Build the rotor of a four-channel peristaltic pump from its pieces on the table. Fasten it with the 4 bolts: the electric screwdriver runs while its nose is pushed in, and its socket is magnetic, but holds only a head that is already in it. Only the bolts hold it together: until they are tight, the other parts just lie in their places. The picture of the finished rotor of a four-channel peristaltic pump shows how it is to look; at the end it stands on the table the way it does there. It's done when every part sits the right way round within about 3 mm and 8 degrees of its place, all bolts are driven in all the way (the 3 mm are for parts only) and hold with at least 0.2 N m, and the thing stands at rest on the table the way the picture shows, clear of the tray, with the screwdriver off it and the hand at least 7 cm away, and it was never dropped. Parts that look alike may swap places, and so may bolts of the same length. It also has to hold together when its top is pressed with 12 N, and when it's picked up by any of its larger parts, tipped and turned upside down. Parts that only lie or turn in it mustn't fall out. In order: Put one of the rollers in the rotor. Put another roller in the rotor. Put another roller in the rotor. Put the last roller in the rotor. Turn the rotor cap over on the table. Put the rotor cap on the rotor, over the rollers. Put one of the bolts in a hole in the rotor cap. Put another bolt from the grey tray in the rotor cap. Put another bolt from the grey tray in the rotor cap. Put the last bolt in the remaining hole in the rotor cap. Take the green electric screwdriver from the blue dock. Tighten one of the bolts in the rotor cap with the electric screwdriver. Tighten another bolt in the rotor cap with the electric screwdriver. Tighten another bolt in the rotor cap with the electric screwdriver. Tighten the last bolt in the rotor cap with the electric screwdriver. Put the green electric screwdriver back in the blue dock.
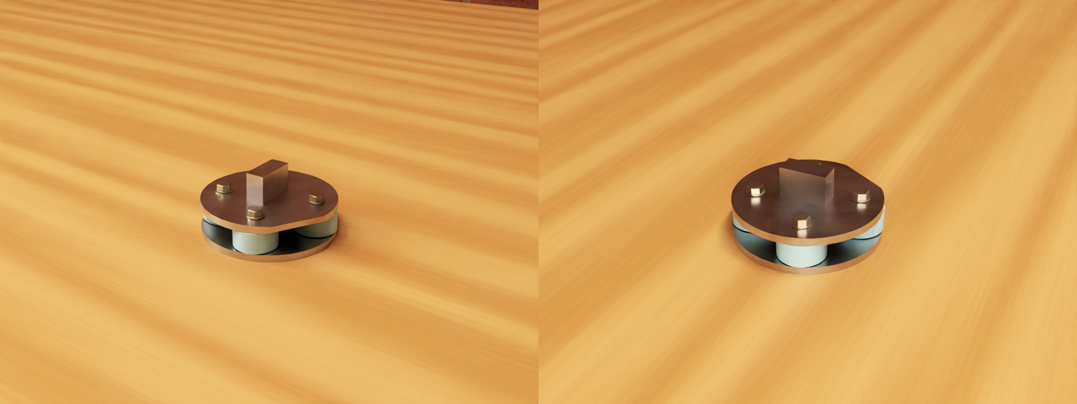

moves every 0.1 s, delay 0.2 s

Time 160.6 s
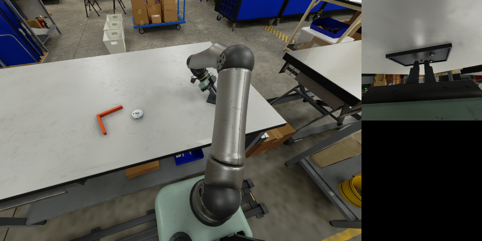C553 R555634395563567461553500585011e540550341

R500501500500500500489
hold
R500500500
hold
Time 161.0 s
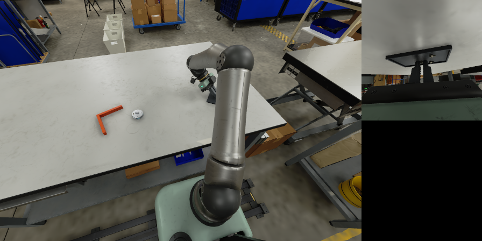C553 R555634395563567461553500585006e540550342

hold
R500499500
R500498500
R500495500
R500491500
R500488501
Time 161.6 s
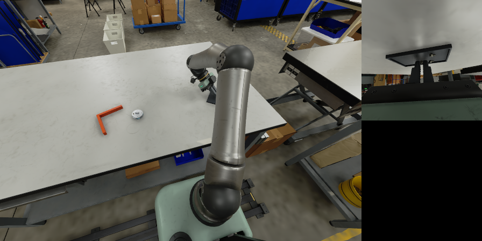C553 R555634395563567461553500585006e540550342

R500487501
R500491500
R500496500
hold
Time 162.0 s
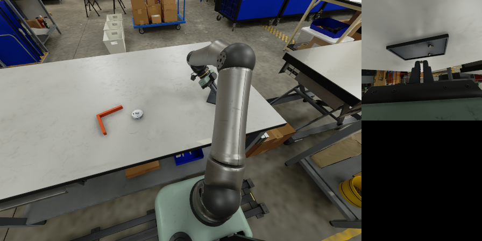C553 R555629395563568461553500585006e540548340

hold
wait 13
R497496499
R489488497501498503500
R480480495503495505500
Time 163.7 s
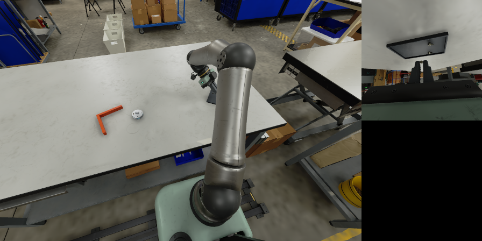C553 R555628395563567461553500585006e540548340

R473477492504493507500
R466479489504492509500e497478475
R460483487504492510500
R456488486504491510500
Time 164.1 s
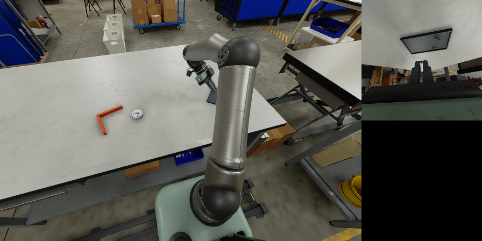C553 R547621393560573468547500588006e538541333

R452494486504491510500
R451498485504491511500
R450500486503491511500
R450500486503491511500e495492489
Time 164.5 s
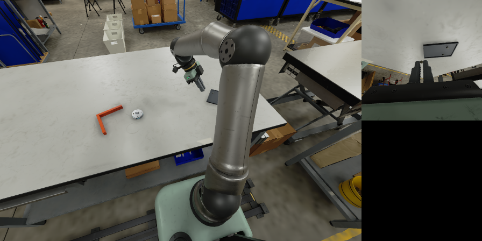C553 R528615387552583480535500594006e535533323

R450501487502491511500
R451500486502492511500
R450501485502492511500
R450501485502491511500
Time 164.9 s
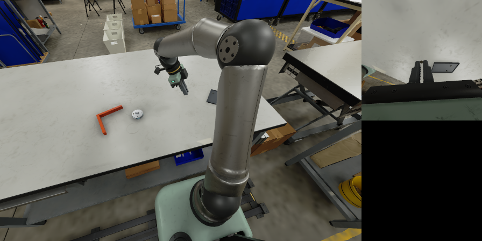C553 R506615381540591491521501598006e532529317

R451501486501491511500
R452501486500491511500
R453501485500491512500
R454503485500491512500
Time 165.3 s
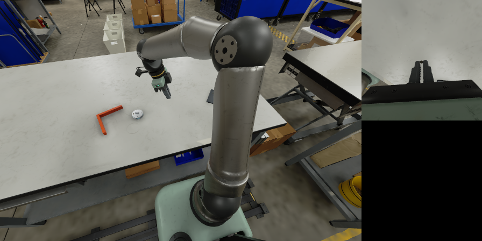C553 R484615374526597498508500600006e529527314

R455508486500491511500e497505507
R458513487499491511500
R465516490498491511500
R473517491499492510500
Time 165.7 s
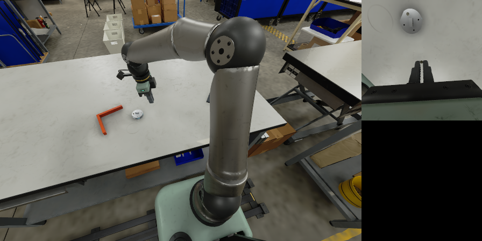C553 R463617367509600500494501600006e526528315

R482516494499493509500
R489511496499494507500
R495506499
hold
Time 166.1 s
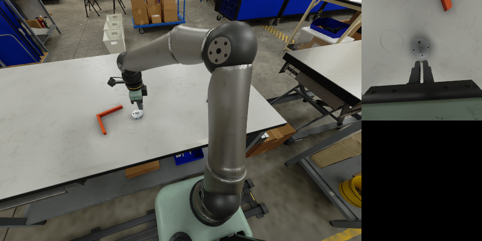C553 R450624363495600498481501598006e526530320

hold
hold
hold
hold
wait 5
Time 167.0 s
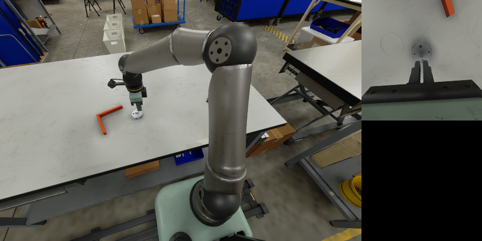C553 R449625363492600497479501598006e526531321

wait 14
R500501500
R500503501
R500504501
R501505501
R501505501
R500505501
